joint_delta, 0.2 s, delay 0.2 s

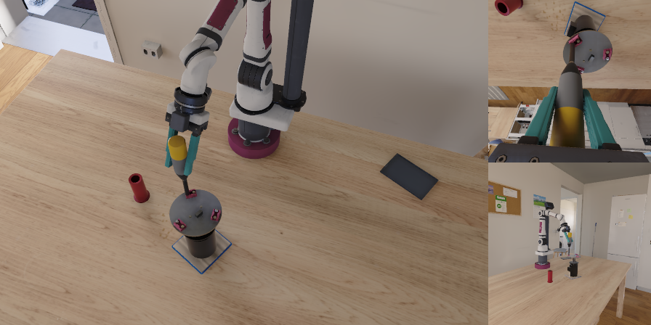R joints 6 -8 113 -14 53 -14, 383 -45 339, 50 -6 -87, 11 99 -1, 37. Camera 844 283 1118, -54 -20 -82, -34 94 -1

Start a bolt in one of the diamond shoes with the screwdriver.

R500501497498504499490
